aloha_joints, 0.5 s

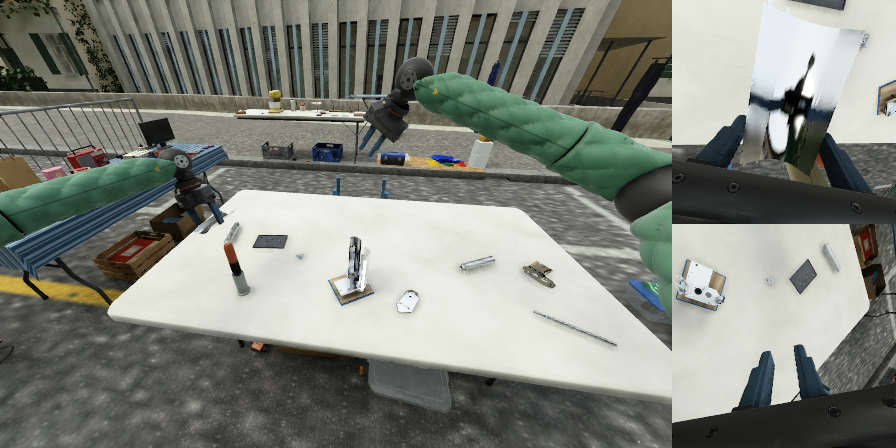R joints 96 31 -75 93 -83 77 -94, 846 20 486, 21 47 -86, 32 80 51, 24. L joints 85 73 -84 96 -74 91 21, 726 538 249, -10 -28 -96, -1 -96 28, 79. Torso joints 663. Base. Camera 151 17 681, 82 12 -56, 14 -99 0
[1.491, 1.276, -1.463, 1.671, -1.293, 1.585, 0.370, 0.72, 1.675, 0.542, -1.301, 1.627, -1.443, 1.340, -1.644, 0.22, 0.663, 0.000, 0.000, 0.000]

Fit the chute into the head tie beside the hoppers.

[1.510, 1.124, -1.420, 1.614, -1.130, 1.606, 0.050, 0.63, 1.691, 0.487, -1.308, 1.557, -1.447, 1.364, -1.825, 0.22, 0.663, 0.000, 0.000, 0.000]
